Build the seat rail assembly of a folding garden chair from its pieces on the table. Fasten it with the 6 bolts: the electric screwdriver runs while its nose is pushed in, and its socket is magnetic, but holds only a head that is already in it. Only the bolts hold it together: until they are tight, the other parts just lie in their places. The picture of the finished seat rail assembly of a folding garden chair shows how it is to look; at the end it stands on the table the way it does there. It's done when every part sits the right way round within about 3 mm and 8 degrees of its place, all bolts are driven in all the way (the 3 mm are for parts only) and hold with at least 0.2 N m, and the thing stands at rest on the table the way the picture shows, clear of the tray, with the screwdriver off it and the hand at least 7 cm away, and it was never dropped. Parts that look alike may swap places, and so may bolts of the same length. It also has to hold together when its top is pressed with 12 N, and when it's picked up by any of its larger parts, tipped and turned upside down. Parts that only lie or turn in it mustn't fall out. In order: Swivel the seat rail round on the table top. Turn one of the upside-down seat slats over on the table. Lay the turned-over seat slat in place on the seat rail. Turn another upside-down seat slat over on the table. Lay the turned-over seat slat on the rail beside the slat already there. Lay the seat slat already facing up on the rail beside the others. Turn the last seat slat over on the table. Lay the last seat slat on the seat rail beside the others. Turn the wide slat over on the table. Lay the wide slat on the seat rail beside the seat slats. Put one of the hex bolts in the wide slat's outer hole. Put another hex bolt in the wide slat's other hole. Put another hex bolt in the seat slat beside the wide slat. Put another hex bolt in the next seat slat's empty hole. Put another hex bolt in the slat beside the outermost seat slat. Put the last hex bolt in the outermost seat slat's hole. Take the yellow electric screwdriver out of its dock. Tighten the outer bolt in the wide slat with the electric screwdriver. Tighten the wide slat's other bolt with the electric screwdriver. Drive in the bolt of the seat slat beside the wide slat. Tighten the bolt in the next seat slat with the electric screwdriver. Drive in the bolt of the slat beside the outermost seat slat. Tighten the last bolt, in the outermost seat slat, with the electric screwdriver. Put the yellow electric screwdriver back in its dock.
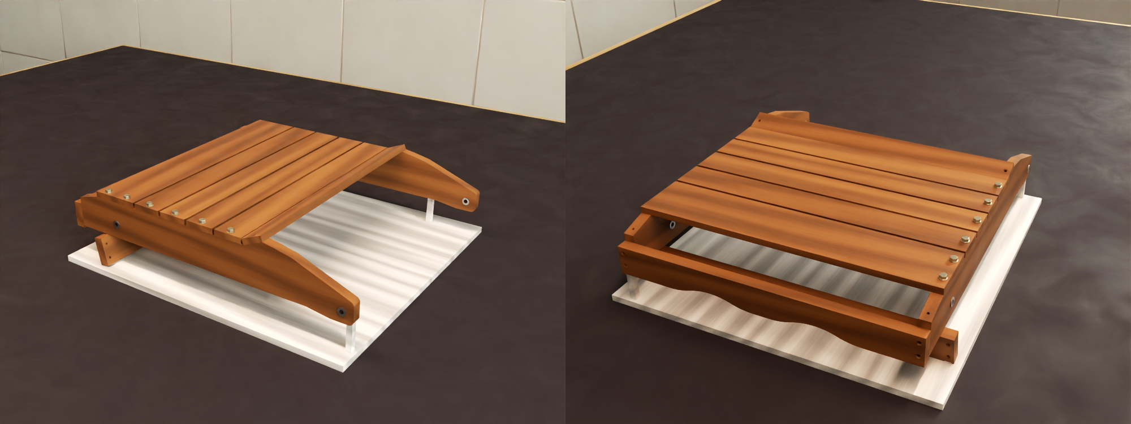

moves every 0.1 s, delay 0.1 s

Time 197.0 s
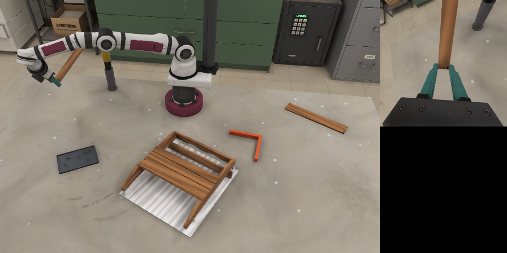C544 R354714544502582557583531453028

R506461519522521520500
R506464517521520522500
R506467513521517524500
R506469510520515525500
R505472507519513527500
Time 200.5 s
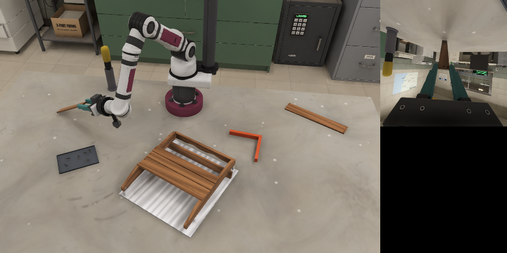C544 R398715502430546555438499421029

R518535486477501470500
R515534486477500470500
R512533487477500472500
R509531489478500475500
R507529491480500477500
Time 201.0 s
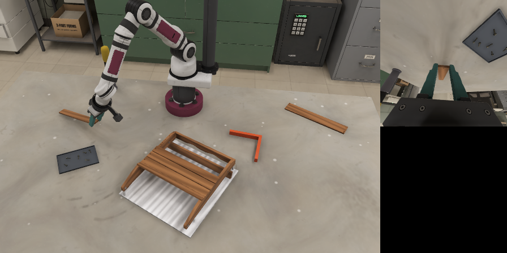C544 R406733496467590528437501422029

R504527493482500480500
R503525493485500484500
R502522495489500489500
R501518497493500494500
R500511498
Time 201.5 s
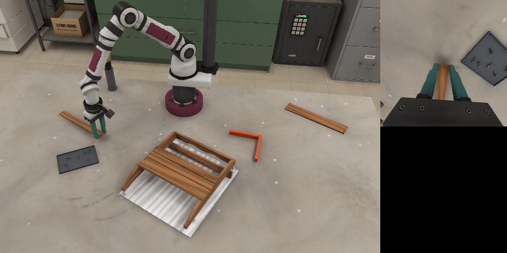C544 R409746494498600502437501422029

hold
hold
hold
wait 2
R500500500500499500520
hold
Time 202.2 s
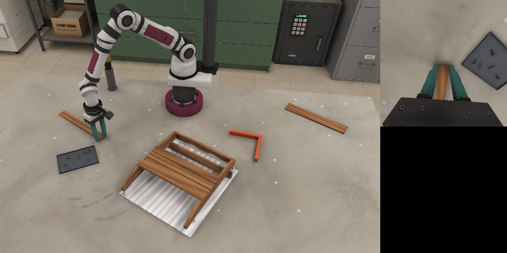C544 R409749493500600499437500422028

R500500500500500500500
hold
hold
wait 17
R499500501500500500503
R492497506
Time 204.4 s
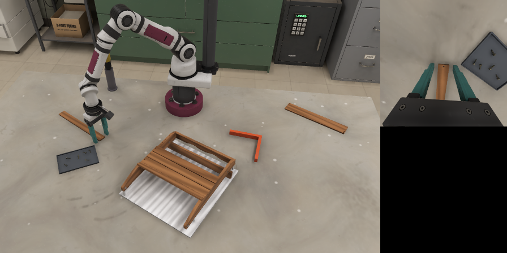C544 R409749493500600499437500422048

R482494514500500500496
R471495523
R464499529
R467500526
R475500519
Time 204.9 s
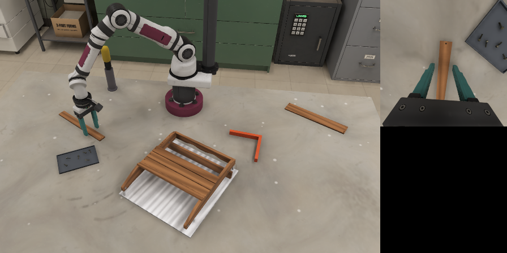C544 R396748503501600499437500422046

R486500511
hold
hold
hold
hold
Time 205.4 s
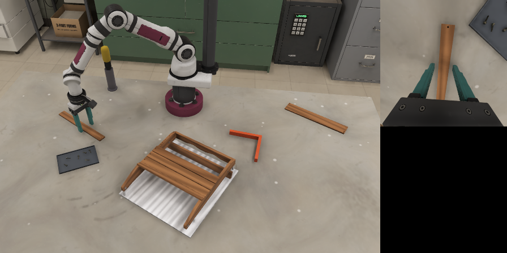C544 R391748507500600499437500422046

hold
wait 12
R499502500
R499503500
R500504500
R500503500
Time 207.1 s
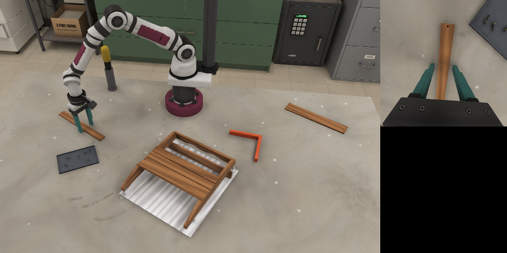C544 R391749507500600500437500422046

R500503500
R500503500
R500503500
R500503500
R500500500
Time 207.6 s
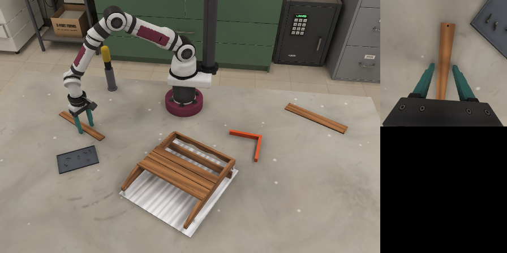C544 R391750507500600500437500422046

hold
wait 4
R500500500500500500460
R500500500500500500460
R500500500500500500460
R500500500500500500471
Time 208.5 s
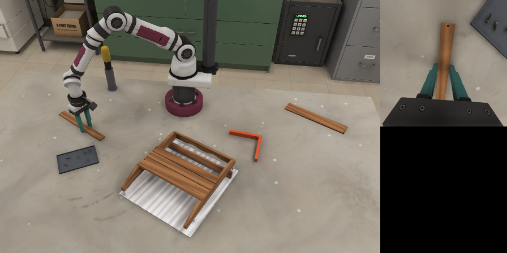C544 R391750507500600500437500422028

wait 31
R500496500
R501484499
R503474494500496500500
R510471481500485501500
R518475469501474501500
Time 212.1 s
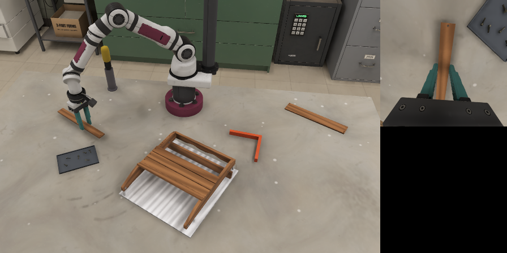C544 R391744506500600499439499421028

R525481462501468501500
R528486460501466501500
R530489461501465502500
R531489463501465502500
R533489465501465501500
